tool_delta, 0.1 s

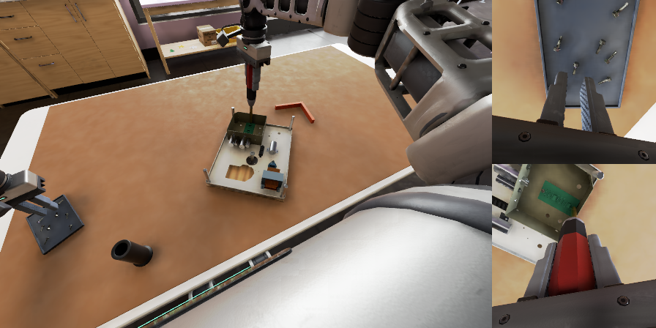R 20 299 540, 1 100 -1, -50 2 86, 31. L -551 455 177, 0 100 0, -80 0 -60, 16. Base. Head -25 54. Camera 1250, 0 81 59, 100 0 0

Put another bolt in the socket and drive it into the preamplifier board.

R500500502500500500469 L500500504500500500495 B500500500 E501500
